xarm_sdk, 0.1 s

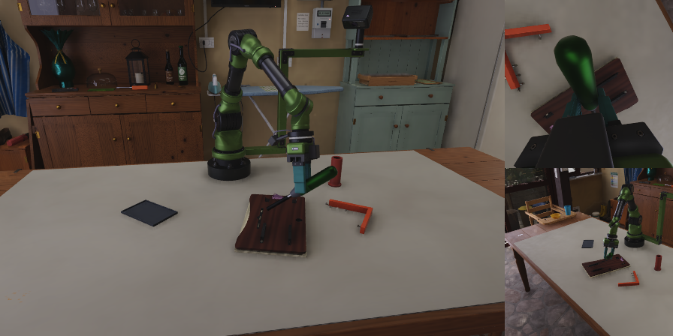R 446 166 124, 29 1 -96, 78 -58 23, 33. Camera 1257 -93 507, -92 14 -36, 15 99 0
arm.set_servo_cartesian([446.3, 165.6, 124.3, 166.7, -10.1, 55.8])
arm.set_gripper_position(296)

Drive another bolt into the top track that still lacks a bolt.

arm.set_servo_cartesian([448.7, 173.0, 121.6, 168.3, -7.9, 47.0])
arm.set_gripper_position(0)
